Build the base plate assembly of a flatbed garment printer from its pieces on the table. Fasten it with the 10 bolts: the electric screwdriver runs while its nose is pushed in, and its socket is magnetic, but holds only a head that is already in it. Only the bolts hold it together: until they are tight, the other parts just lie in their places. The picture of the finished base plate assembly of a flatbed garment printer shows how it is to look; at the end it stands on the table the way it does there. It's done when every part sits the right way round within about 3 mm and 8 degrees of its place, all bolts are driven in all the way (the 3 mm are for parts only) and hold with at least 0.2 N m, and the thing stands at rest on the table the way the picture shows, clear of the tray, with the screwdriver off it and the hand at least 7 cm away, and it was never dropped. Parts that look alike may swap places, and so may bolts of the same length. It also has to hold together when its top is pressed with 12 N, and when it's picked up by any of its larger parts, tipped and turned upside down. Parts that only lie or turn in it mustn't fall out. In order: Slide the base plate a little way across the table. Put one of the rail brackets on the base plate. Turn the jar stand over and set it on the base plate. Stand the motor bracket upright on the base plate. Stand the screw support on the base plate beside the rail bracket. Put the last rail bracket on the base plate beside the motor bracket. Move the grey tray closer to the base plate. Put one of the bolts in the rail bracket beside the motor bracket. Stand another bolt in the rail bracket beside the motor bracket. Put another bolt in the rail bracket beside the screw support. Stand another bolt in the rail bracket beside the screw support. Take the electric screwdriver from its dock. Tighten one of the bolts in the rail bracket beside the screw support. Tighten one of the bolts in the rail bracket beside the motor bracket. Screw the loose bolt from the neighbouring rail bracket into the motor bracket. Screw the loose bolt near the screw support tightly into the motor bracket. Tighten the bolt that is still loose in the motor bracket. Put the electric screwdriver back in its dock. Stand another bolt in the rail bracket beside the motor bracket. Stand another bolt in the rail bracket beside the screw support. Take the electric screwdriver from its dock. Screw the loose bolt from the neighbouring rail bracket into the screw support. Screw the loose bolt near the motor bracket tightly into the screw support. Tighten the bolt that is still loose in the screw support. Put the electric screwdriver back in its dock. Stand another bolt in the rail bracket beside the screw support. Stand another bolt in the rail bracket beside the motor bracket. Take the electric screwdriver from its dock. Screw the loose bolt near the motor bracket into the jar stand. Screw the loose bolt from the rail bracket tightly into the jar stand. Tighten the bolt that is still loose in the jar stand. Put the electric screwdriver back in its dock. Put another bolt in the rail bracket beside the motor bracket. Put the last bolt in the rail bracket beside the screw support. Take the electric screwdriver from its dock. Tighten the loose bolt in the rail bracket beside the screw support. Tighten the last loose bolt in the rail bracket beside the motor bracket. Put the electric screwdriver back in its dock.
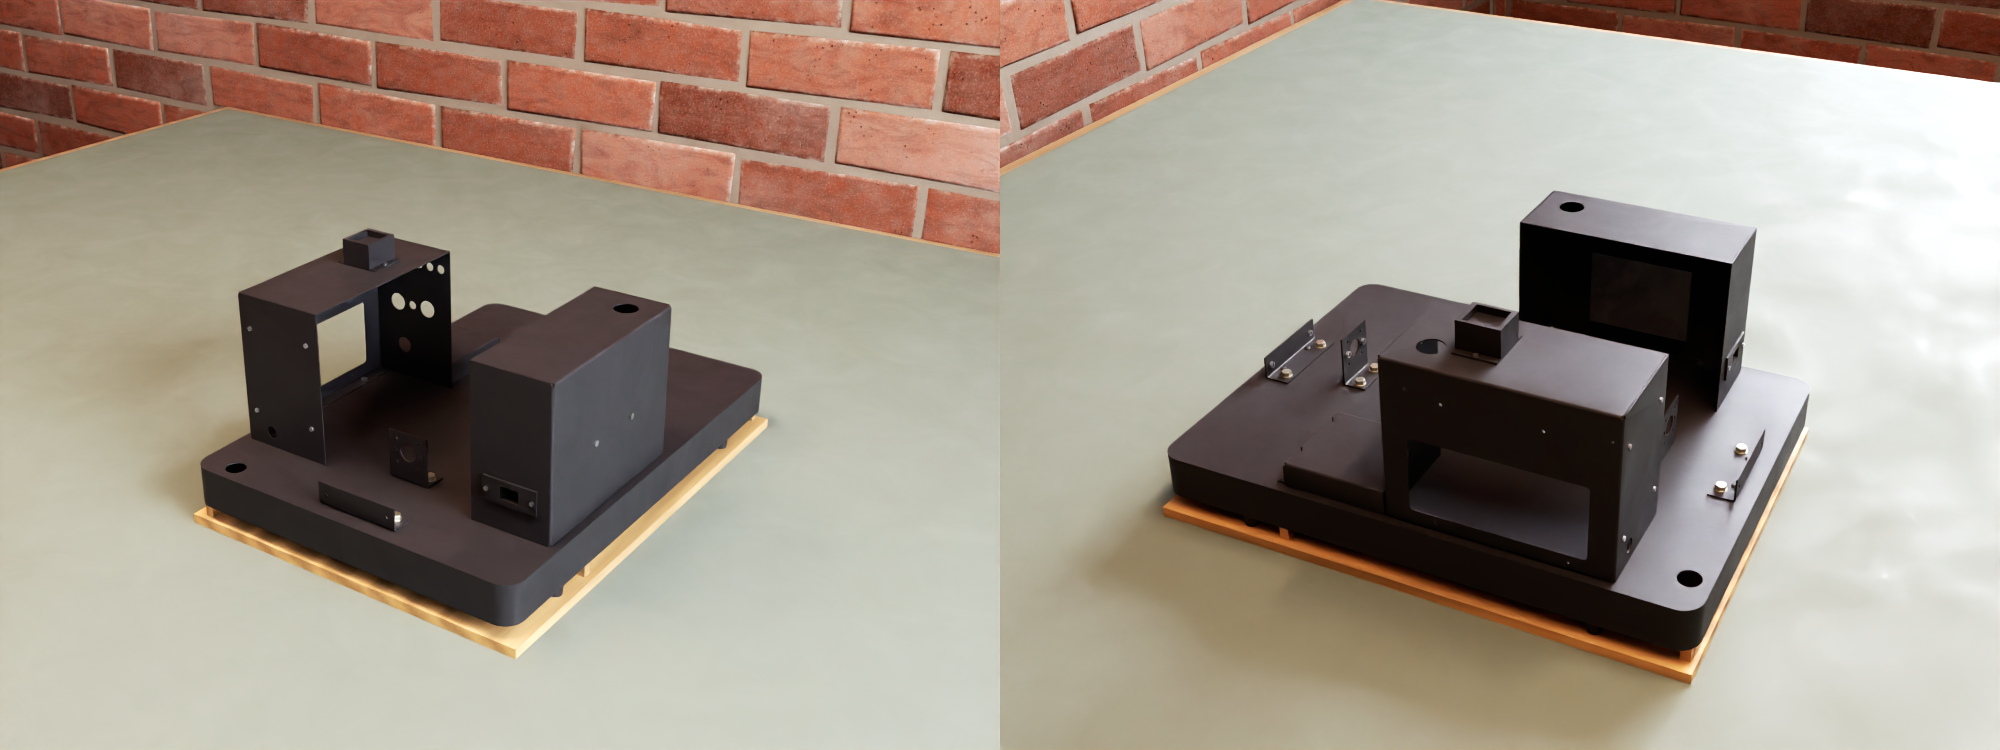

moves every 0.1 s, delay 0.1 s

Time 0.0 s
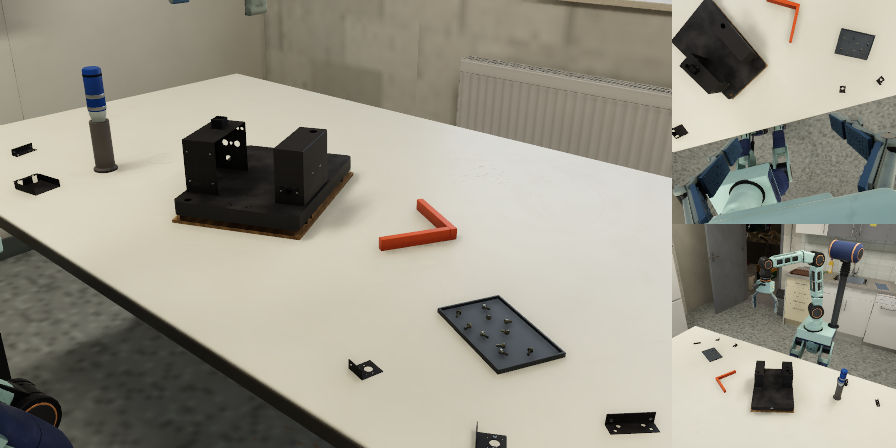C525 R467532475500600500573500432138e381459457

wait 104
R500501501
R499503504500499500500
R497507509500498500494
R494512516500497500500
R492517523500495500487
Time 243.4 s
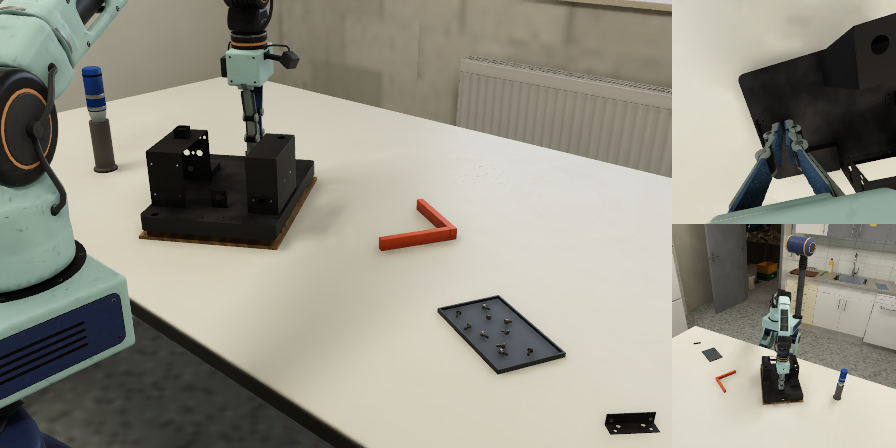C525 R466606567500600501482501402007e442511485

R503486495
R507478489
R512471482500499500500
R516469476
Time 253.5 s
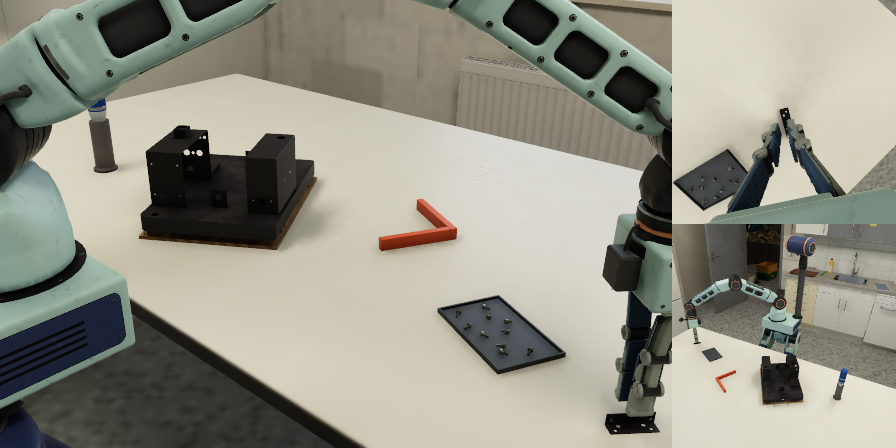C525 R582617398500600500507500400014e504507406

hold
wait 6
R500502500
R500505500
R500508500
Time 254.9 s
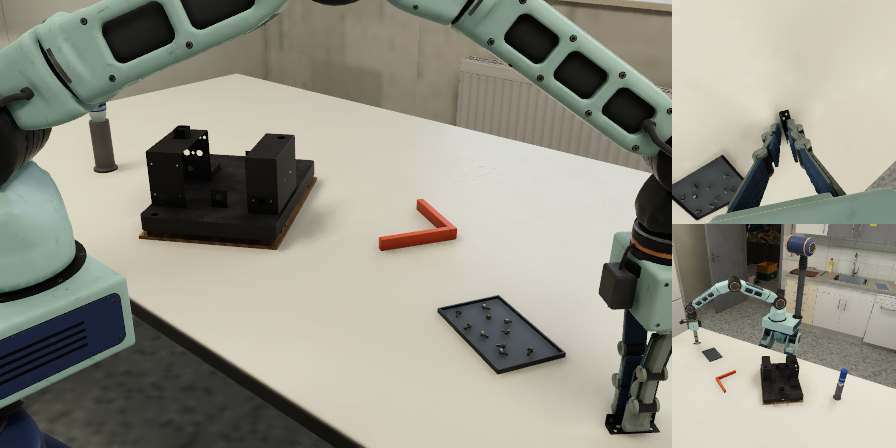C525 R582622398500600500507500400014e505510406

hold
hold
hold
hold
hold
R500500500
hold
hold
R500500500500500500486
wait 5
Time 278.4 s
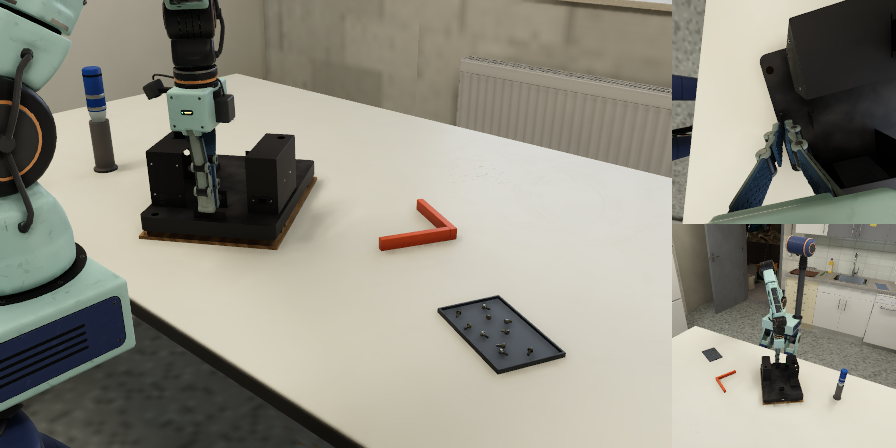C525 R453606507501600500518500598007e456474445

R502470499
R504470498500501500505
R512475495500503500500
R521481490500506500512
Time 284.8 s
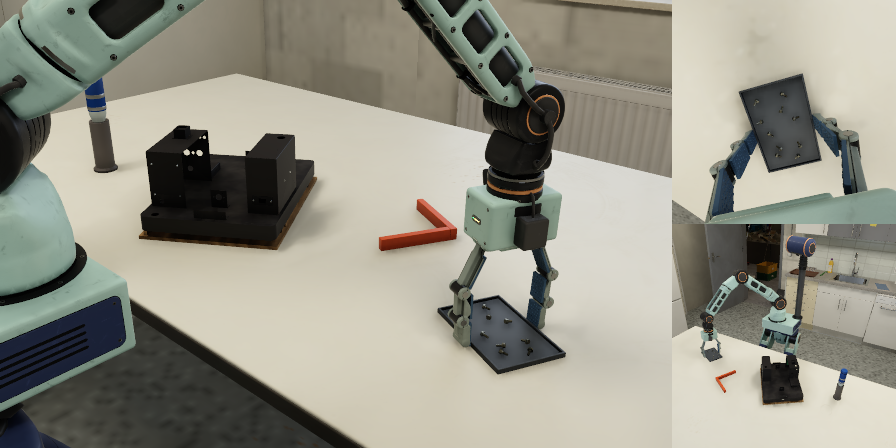C525 R556623440500600500593500536096e496495414

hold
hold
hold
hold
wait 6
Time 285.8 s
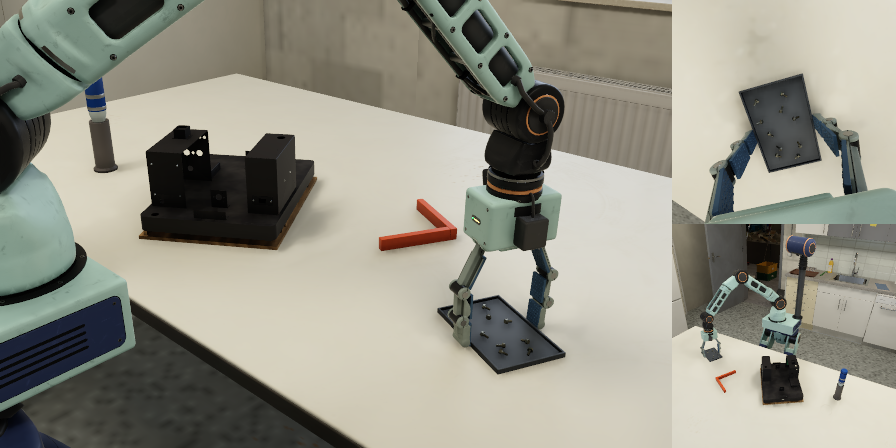C525 R556623440500600500593500536096e496495414

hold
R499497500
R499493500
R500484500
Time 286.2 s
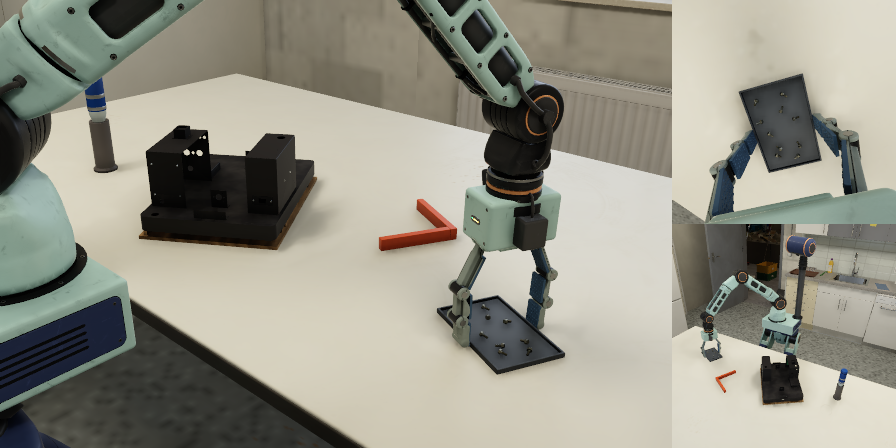C525 R555622440500600500593500536096e495495414

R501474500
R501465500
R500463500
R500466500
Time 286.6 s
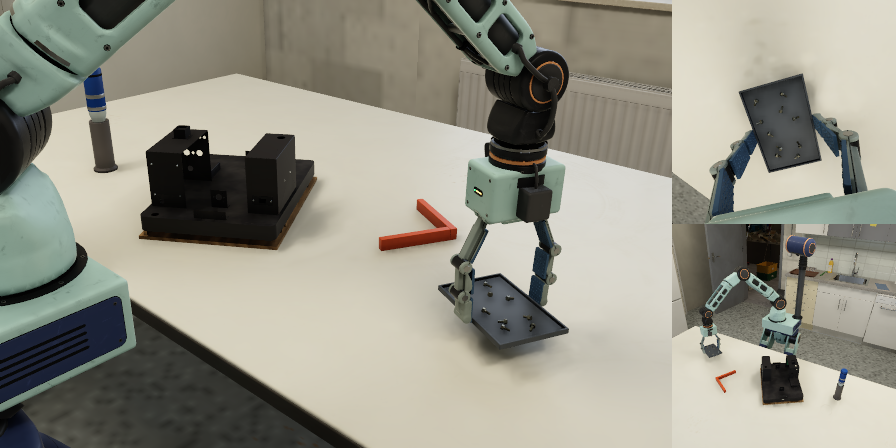C525 R556611440500600500593500536096e490489412

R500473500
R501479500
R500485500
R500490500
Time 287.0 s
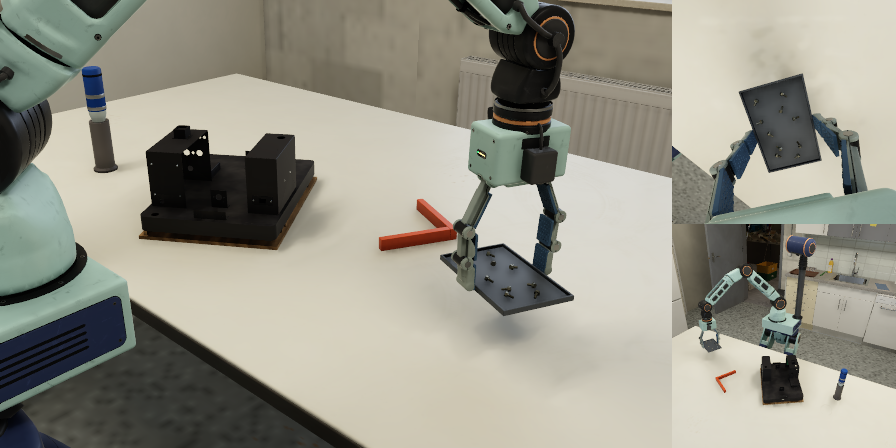C525 R556602440500600500593500536096e487485411

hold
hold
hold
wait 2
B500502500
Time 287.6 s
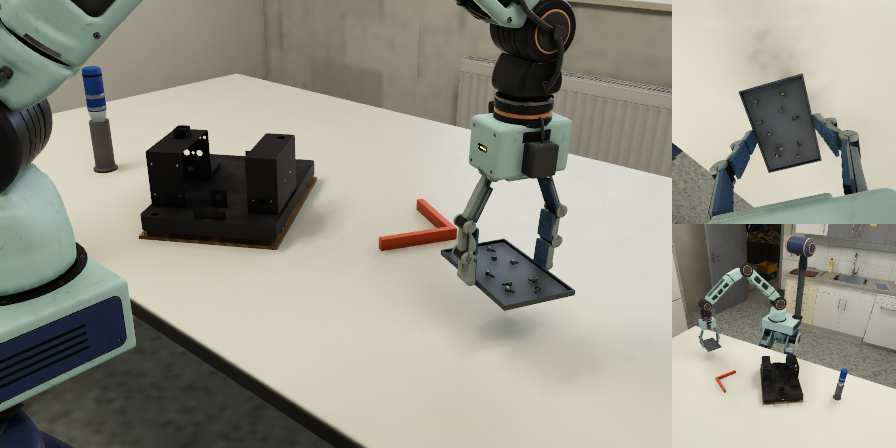C525 R556602440500600500593500536096e487485411

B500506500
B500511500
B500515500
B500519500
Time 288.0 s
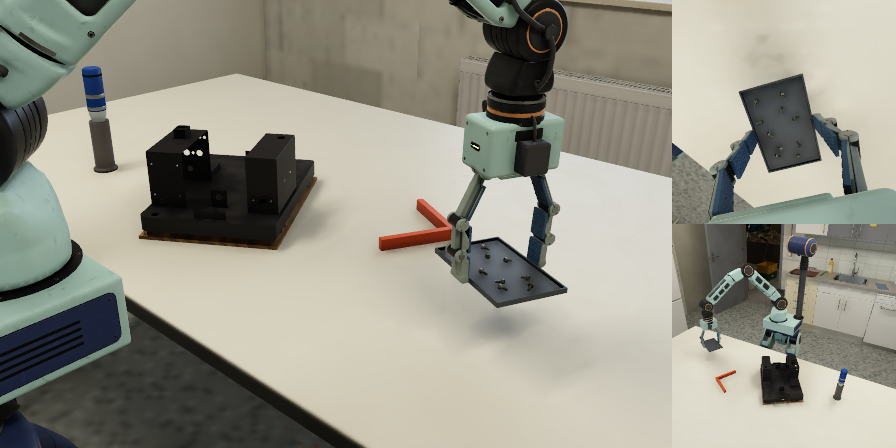C525 R553602443500600500593500536096e484485414

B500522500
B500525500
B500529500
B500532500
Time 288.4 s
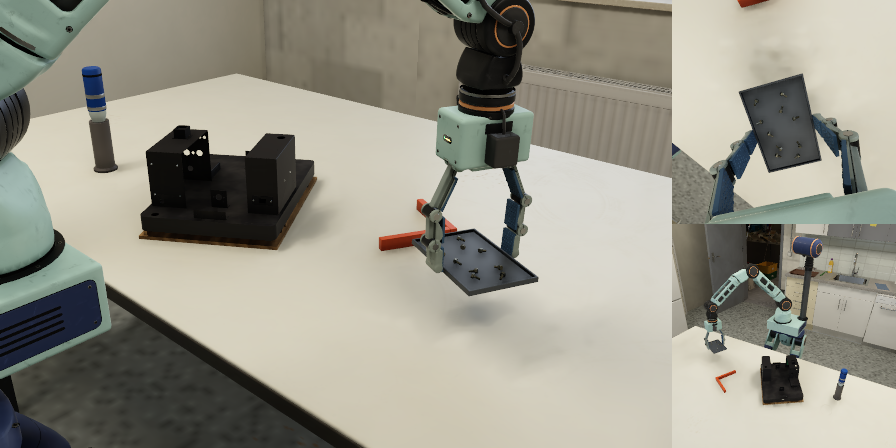C525 R545602451500600500593500536096e476485422

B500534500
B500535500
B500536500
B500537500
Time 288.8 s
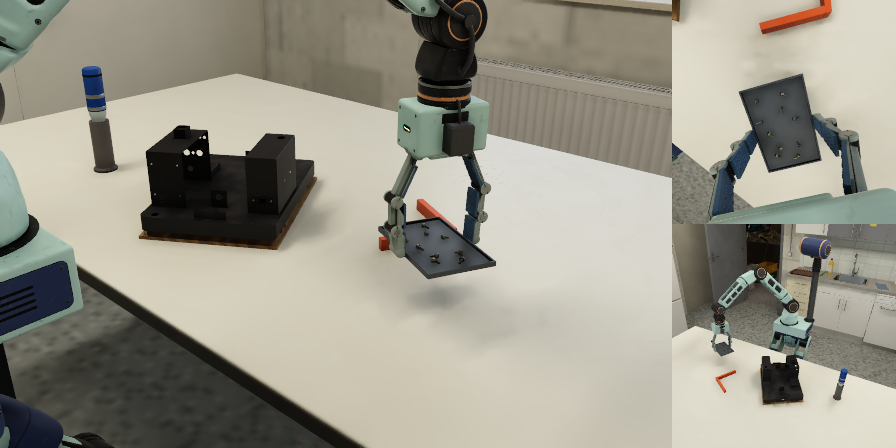C525 R534602461500600500593500536096e465485432

B500538500
B500538500
B500536500
B500535500
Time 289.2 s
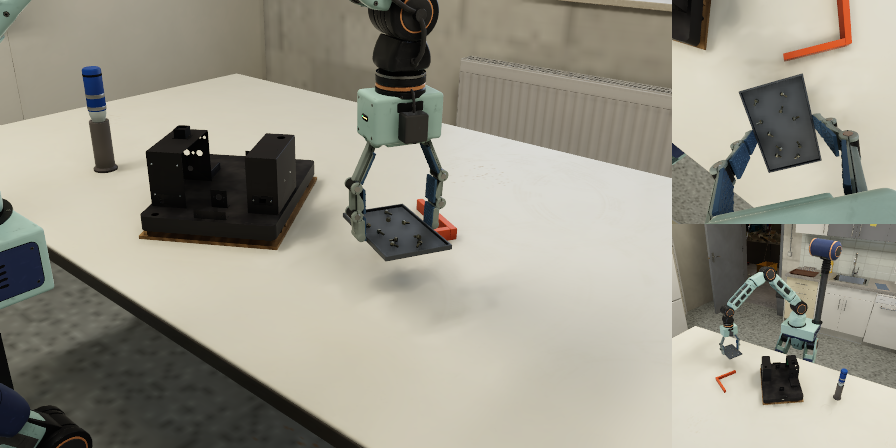C525 R520602474500600500593500536096e453485444

B500533500
B500531500
B500528500
B500525500
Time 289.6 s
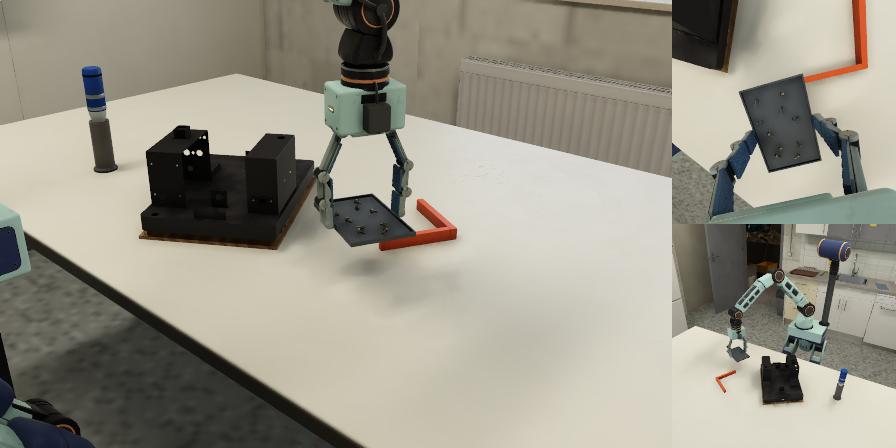C525 R511602483500600500593500536096e443485453

B500522500
B500519500
B500515500
B500511500
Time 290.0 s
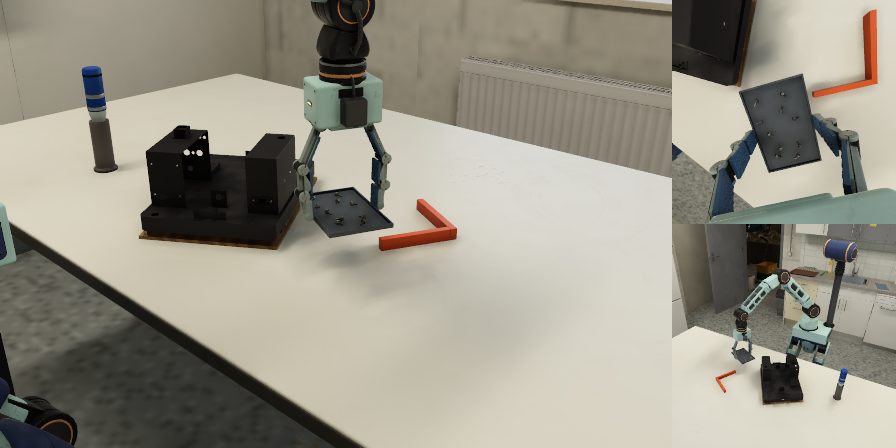C525 R505602488500600500593500536096e437485459

B500506500
hold
hold
hold
